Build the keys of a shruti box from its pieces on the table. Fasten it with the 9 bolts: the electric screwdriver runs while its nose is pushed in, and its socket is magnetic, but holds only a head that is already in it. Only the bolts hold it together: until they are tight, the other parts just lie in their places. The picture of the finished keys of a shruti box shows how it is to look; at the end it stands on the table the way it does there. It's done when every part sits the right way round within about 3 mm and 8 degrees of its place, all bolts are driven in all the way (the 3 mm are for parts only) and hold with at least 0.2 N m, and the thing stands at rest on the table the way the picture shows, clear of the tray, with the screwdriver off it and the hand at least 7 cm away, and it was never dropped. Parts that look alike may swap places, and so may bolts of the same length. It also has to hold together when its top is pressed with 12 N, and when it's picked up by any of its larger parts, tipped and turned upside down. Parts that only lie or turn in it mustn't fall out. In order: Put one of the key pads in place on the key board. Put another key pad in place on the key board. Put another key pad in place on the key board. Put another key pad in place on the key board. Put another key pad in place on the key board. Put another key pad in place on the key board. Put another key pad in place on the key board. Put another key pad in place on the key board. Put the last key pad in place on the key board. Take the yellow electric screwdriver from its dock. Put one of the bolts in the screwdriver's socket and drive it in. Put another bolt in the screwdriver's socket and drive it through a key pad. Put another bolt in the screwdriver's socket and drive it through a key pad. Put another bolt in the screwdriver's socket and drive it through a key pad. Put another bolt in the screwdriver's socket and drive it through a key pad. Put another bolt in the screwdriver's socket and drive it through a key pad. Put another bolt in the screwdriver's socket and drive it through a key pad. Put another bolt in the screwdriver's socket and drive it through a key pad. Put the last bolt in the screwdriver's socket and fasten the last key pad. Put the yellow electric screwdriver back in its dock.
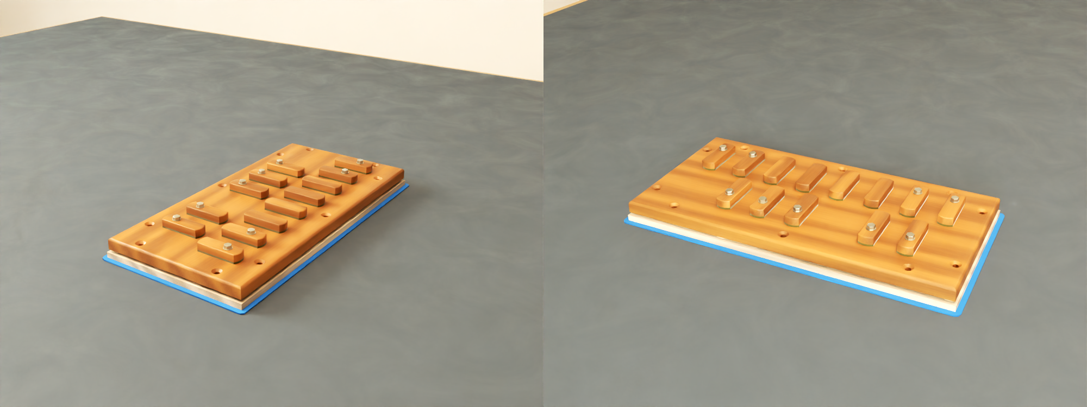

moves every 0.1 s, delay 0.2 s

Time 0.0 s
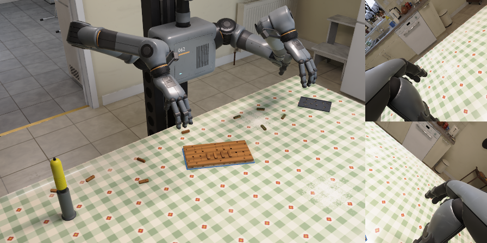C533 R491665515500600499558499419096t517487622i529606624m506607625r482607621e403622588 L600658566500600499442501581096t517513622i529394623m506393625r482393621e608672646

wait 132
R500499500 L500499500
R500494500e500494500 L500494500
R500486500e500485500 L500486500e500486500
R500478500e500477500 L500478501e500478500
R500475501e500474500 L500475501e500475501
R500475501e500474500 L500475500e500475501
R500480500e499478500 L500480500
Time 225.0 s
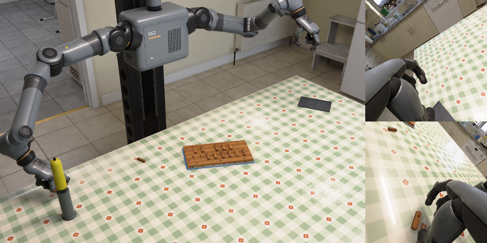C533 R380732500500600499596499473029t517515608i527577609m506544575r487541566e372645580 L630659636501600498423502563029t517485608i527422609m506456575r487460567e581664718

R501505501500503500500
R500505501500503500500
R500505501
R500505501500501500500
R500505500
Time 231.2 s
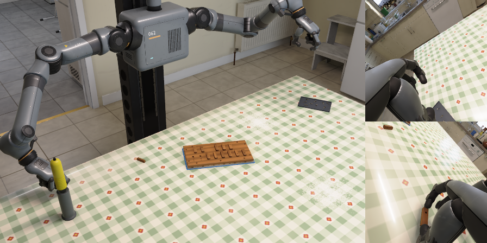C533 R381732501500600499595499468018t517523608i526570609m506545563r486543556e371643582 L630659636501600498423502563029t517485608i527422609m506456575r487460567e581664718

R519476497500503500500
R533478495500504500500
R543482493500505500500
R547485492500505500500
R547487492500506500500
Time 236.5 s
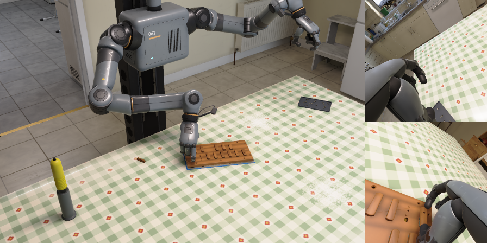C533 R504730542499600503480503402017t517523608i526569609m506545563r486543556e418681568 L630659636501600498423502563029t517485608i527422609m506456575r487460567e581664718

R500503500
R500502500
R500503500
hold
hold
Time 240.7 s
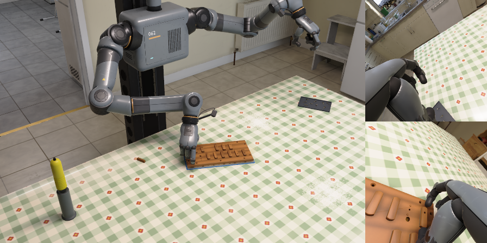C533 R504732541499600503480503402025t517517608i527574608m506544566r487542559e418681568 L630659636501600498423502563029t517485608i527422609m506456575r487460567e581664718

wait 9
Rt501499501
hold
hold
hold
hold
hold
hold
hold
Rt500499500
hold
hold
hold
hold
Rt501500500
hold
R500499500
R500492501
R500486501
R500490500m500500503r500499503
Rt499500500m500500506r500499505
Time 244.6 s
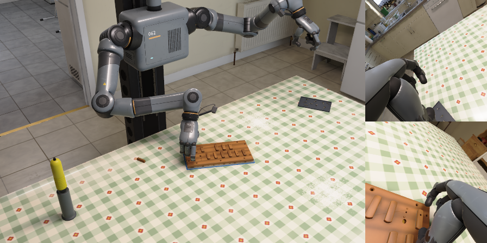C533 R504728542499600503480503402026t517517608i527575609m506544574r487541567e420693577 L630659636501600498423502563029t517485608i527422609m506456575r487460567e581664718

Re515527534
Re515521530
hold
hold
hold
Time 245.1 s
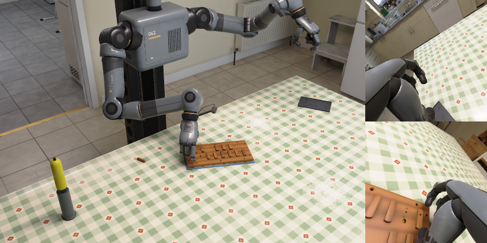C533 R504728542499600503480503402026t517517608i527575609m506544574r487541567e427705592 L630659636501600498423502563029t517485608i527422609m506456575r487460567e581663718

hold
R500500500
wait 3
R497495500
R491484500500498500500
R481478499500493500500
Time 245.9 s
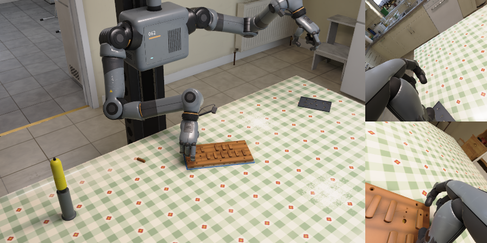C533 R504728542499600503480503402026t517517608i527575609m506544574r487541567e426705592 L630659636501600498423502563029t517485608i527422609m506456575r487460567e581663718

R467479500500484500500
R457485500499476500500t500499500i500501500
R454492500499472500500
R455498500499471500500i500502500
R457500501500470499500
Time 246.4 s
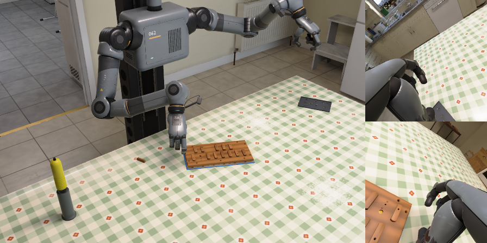C533 R488719541498600501507501400026t517517608i527576609m506544574r487541567e404702594 L630659636501600498423502563029t517485608i527422609m506456575r487460567e581664718

R458501502500470499500t500499500
R457502501499470499500
R458508500499472499500t500498500i500501500
R462517500500477499500
R470524501500484500500
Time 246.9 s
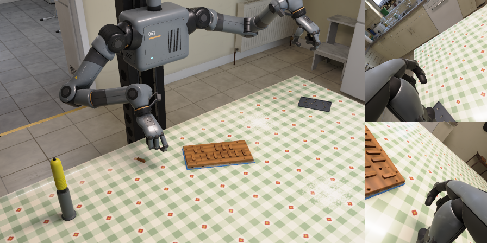C533 R465719541499600499560500420028t517516608i527577609m506544574r487541567e372688607 L630659636501600498423502563029t517485608i527422609m506456575r487460567e581664718

R481526500
R490521500500498500500
R497512500
hold
R500500500
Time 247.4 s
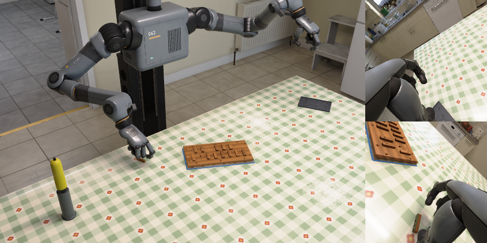C533 R454731542500600499574499433030t517514608i527578609m506544574r487541567e366684615 L630659636501600498423502563029t517485608i527422609m506456575r487460567e581663718

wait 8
R499501499500501500500t501505500i500495500
R497503497500503500500
R496504495500504500500t500509500i499491500
R495505494500504500500t500509500i500495500
R496507495500503500500t500509500i500495500
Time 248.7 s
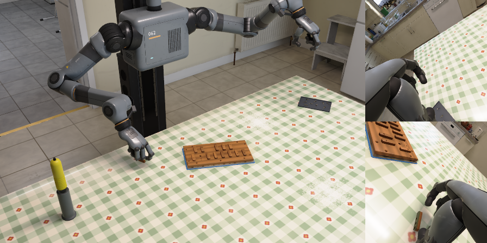C533 R453732541500600499572499431024t517518608i526574609m506544574r487541567e367685615 L630659636501600498423502563029t517485608i527422609m506456575r487460567e581663718

R497510497500502500500i499495500
R499510499t500501500i500497500
R500507500t500498498i499495498r500500499
R500503501t501507496i499488495m500500497r500500497
R501501503t502516493i499482491
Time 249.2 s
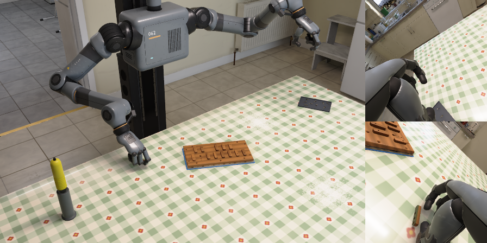C533 R451736539500600499569500428011t517528608i526566609m506544574r487541567e368686616 L630659636501600498423502563029t517485608i527422609m506456575r487460567e581663718

R502500504500501500500t500499501i500504502m500500501r500500501
R502499504i501510504
R503498504t498488504i501515506
R503497505t499494501
R503497505t500495500i501504500
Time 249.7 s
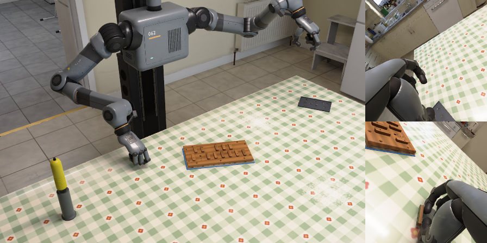C533 R452736540500600499569500427008t518529607i525563608m506544574r487541566e368687617 L630659636501600498423502563029t517485608i527422609m506456575r487460567e581663718

R503497505t500497500
R503497504t500496500i500503500
R502497503
R502496503500498500500t500495500i500505500
R502494503500495500500t500492501i501508500
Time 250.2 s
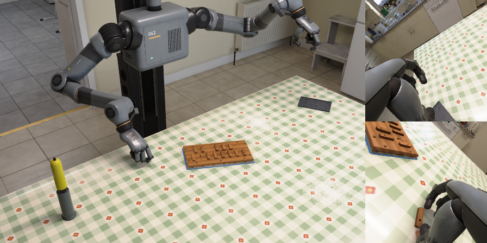C533 R454735543500600499569499427017t517523607i526570609m506544575r487541567e368687618 L630659636501600498423502563029t517485608i527422609m506456575r487460567e581663718

R502494503500494500500
hold
hold
hold
hold
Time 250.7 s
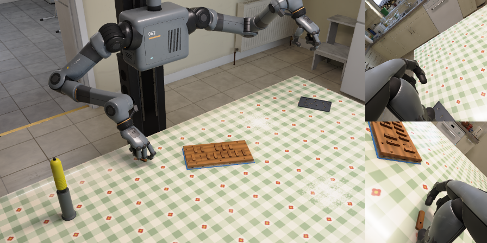C533 R455733544500600499573499432030t517514608i527578609m506544575r487541567e367685617 L630659636501600498423502563029t517485608i527422609m506456575r487460567e581663718

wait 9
R500502500
R499505499500499500500
R499506499
R500505500
R500506500
R500506500
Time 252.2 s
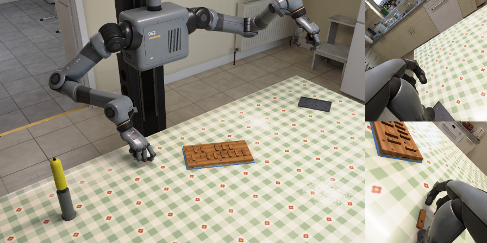C533 R454735544500600499574500433030t517514608i527578609m506544575r487541567e367686617 L630659636501600498423502563029t517485608i527422609m506456575r487460567e581663718

R500506500
R500505500
R500506500
R500500500
hold
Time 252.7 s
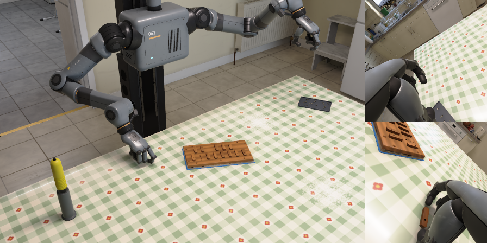C533 R454737544500600499574499433030t517514608i527578609m506544575r487541567e367686617 L630659637501600498423502563029t517485608i527422609m506456575r487460567e581663718

hold
hold
hold
hold
hold
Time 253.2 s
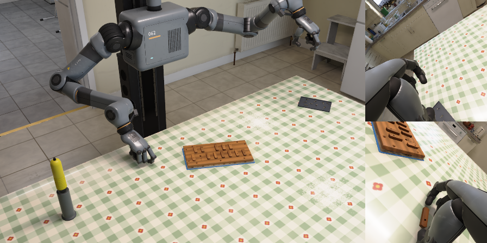C533 R454737544500600499574500433030t517514608i527578609m506544575r487541567e367686617 L630659636501600498423502563029t517485608i527422609m506456575r487460567e581664718

Rt501503499i500497500
hold
R500501500t501507499i500493498m500500497r500500497
Rt500511498i499489497
Rt500511498i499490497m500500497r500500497
Rt500509498i499492498m500500497r500500497
Rt501509498m500500497r500500497
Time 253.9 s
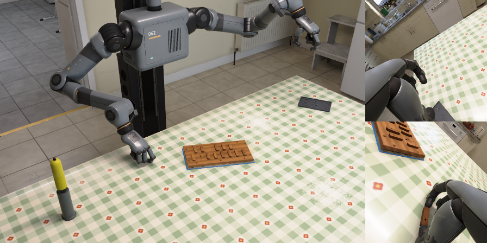C533 R454737544500600499574499433019t517522607i526570607m506544572r487541564e367686617 L630659636501600498423502563029t517485608i527422609m506456575r487460567e581663718

Ri499492498m500500497
Rt502510498i499491498m500500497r500500497
R500499500i499490497m500500497
R500496500t502510497m500500497r500501497
R499493500m500500497
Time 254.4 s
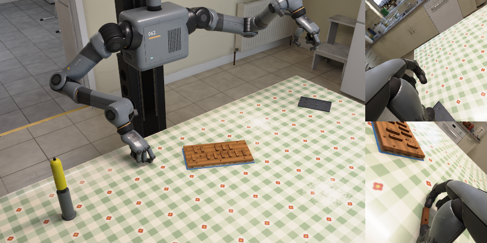C533 R454737544500600499574499433018t517523608i526570608m506544567r487541560e367686617 L630659636501600498423502563029t517485608i527422609m506456575r487460567e581663718

R499490500m500500497r500501498
R500489500m500501498r500501498
R501490500
R501494500r500501499
R500497500
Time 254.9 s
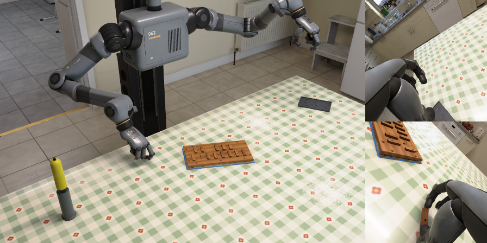C533 R454732544500600499574499433018t517523608i526570608m506545564r486542557e366685616 L630659636501600498423502563029t517485608i527422609m506456575r487460567e581663718

hold
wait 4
Rt503510497
hold
hold
hold
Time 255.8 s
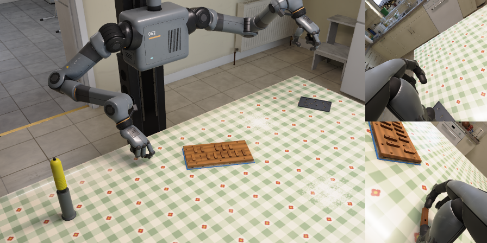C533 R454732544500600499574499433018t517523608i526570608m506545564r486543556e366685616 L630659636501600498423502563029t517485608i527422609m506456575r487460567e581663718

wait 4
R500499500
R503490500
R506477500500498500500
R514470499500491500500
R522468499500482500500
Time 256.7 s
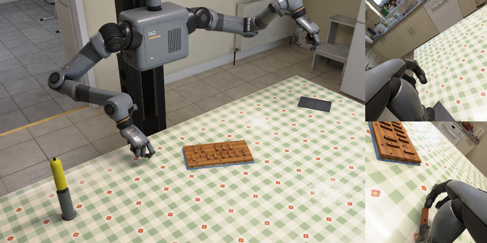C533 R455729544500600499574499433018t517523608i526570608m506545564r486543556e366684614 L630659636501600498423502563029t517485608i527422609m506456575r487460567e581663718

R526477498500475500500
R527488499500472500500
R527496499500471499500
R526499499501470499500
R525500499501470499500
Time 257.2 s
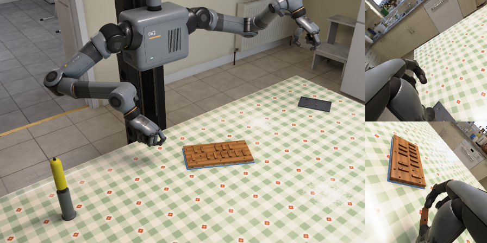C533 R468717543500600499594499467018t517523608i526570608m506545564r486543556e370676596 L630659636501600498423502563029t517485608i527422609m506456575r487460567e581663718

R525500499500470499500e527503471
R525500499500470499500
R525500499501470499500
R525499499501470499500
R525499499500470500500
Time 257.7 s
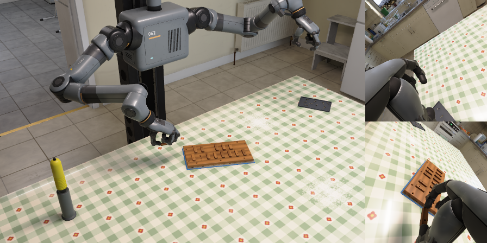C533 R482717543502600500598499522018t517523608i526570608m506545564r486543556e385677580 L630659636501600498423502563029t517485608i527422609m506456575r487460567e581663718

R525499499500470500500
R524500499500470500500
R525500498500470499500
R526501498500470499500
R526501499500471500500
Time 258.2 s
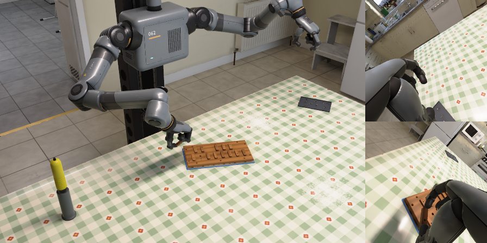C533 R496717542502600501570498571018t517523608i526570608m506545564r486543556e408677568 L630659636501600498423502563029t517485608i527422609m506456575r487460567e581663718

R525502500500471500500
R526508500500472500500
R526516499500475500500
R521522499499484500500
R513525500
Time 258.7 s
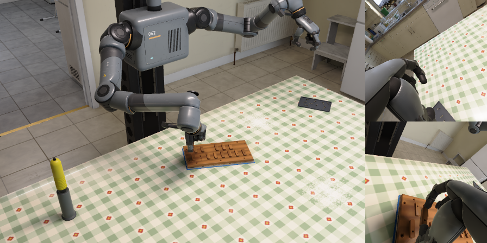C533 R510720542501600504523496597018t517523608i526570608m506545564r486543556e436673563 L630659636501600498423502563029t517485608i527422609m506456575r487460567e581663718

R506518501499499500500
hold
hold
hold
hold
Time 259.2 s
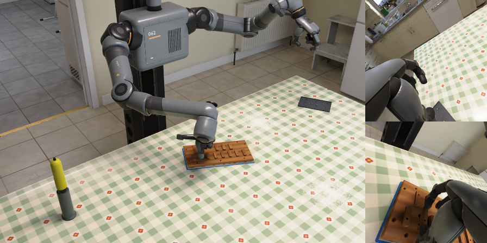C533 R515728542501600503513497599018t517523608i526570608m506545564r486543556e443674565 L630659636501600498423502563029t517485608i527422609m506456575r487460567e581663718

hold
Ri499490496
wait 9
R500502499500501500500
R501505499500503500500
R501507499500503500500
R500506499
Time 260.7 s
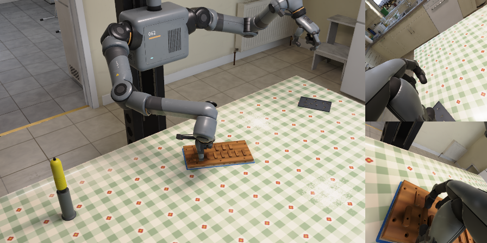C533 R515729542501600503515497599018t517523608i526570608m506545564r486543556e443674565 L630659636501600498423502563029t517485608i527422609m506456575r487460567e581663718

R500505500
R500503500
R500502500
R500502500
hold
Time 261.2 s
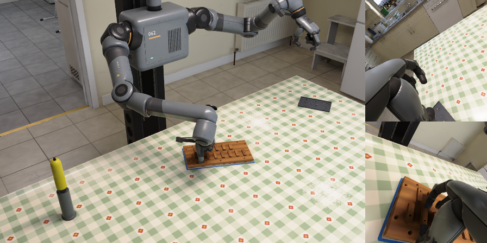C533 R515732542501600503517497599018t517523608i526570608m506545564r486543556e443675566 L630659636501600498423502563029t517485608i527422609m506456575r487460567e581663718

Rt503511497
hold
hold
hold
hold
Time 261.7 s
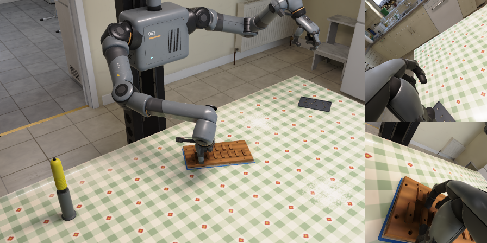C533 R515732542501600503517497599018t518523608i526570608m506545564r486543556e443675566 L630659636501600498423502563029t517485608i527422609m506456575r487460567e581663718

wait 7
Rt501507498i499493498
Rt500502500i500498500
Rt500499500i500501500
Rt500498500i500502500
R500502500t500497500i500503500
Rt500497500i500503500
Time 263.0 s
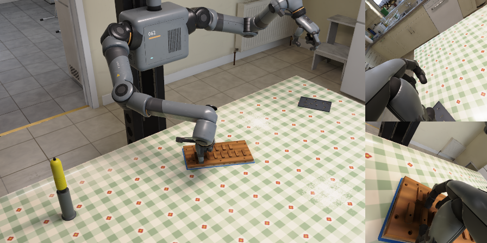C533 R515732542501600503517497599019t518522608i526571608m506545564r486543556e443675566 L630659636501600498423502563029t517485608i527422609m506456575r487460567e581664718

Rt500497500i500503500
hold
Rt500498500m500500502r500499502
hold
hold
hold
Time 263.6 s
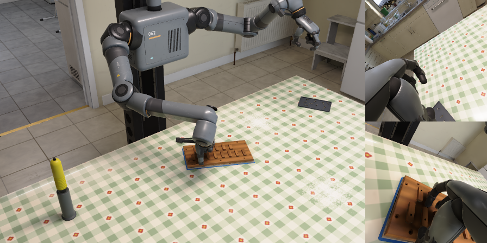C533 R515732542501600503517497599025t518518608i526574608m506545565r487542558e443675566 L630659636501600498423502563029t517485608i527422609m506456575r487460567e581663718

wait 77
R499497500
R498486498
R496474495500501500500m500499503r500499503
R492462493500504500500m500500505r500499505
R489456491500509500500i500501501m500499507r500499506
R485456487500517500500m500500506r500499505
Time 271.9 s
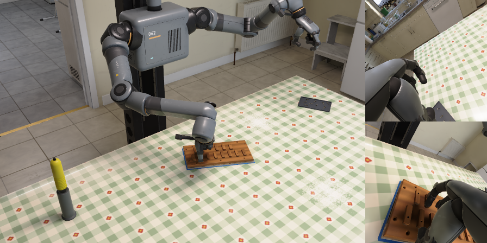C533 R514724540501600503518497598025t518518608i527574608m506544567r487541560e440673564 L630659636501600498423502563029t517485608i527422609m506456575r487460567e581663718

R483461485501524500500r500500504e468491493
R482468483501528500500m500500502r500500502
R482474482500530500500t500499500
R483478482500530500500m500500501r500500501
R483478482500530500500i500501500
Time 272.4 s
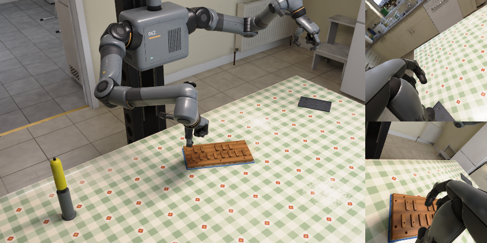C533 R506704533502600502555497584025t518517608i527575609m506544574r487541566e423669561 L630659636501600498423502563029t517485608i527422609m506456575r487460567e581663718

R483477483500530500500
R482477483500530500500
R482478483500530500500
R482478482500530500500t500499500
R483477483500530500500
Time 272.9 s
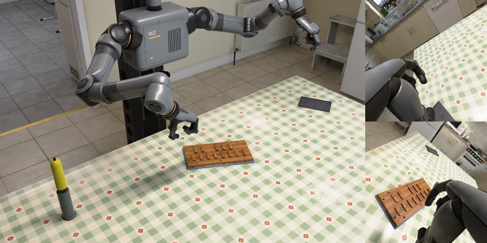C533 R496691523502600500591498541027t518517608i527576609m506544575r487541567e406666563 L630659636501600498423502563029t517485608i527422609m506456575r487460567e581663718

R484477483500530500500i500501500
R484477483500530500500
R483477483500530500500e480485505
R483477483500531500500
R483477483500531501500t500499500
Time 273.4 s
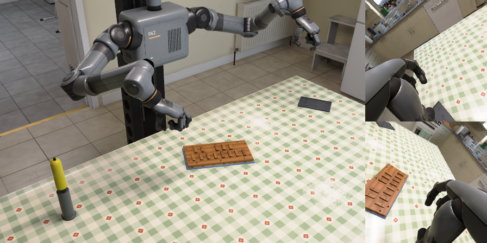C533 R486679513502600499599498486028t518516608i527577609m506544575r487541567e394661566 L630659636501600498423502563029t517485608i527422609m506456575r487460567e581663718

R483477482500530501500
R483476482500530500500i500501500
R483476483500530500500
R483477483500530500500
R483478482500530500500
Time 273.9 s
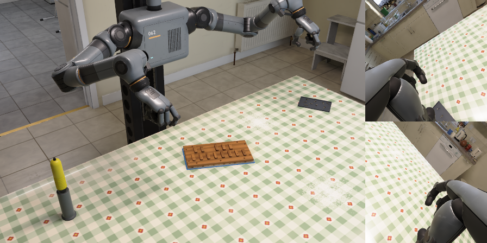C533 R477666504501600499575499434029t517515608i527577609m506544575r487541567e390653567 L630659636501600498423502563029t517485608i527422609m506456575r487460567e581663718

R483482482500528501500
R483492483500521501500
R485501486500512501500
R491503492
R497502497499501500500
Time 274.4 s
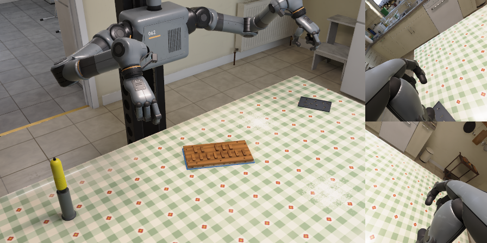C533 R467658495500600499537499407029t517515608i527578609m506544575r487541567e391649565 L630659636501600498423502563029t517485608i527422609m506456575r487460567e581663718

hold
hold
hold
hold
hold
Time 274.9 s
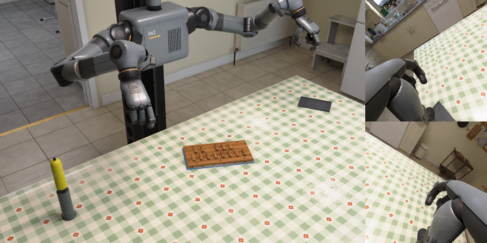C533 R466659493500600498535499406029t517515608i527578609m506544575r487541567e391649566 L630659636501600498423502563029t517485608i527422609m506456575r487460567e581663718

hold
B500500499
R496499500 L499500497 B500500492
R487500500500502500500 L497500489500502500500 B500500480
R475500499500504500500 L493499478500504500500 B500500466
R465501499501505500500 L489499469500505500500 B500500453
R462501501501506500500 L486499467500506499500 B500500443
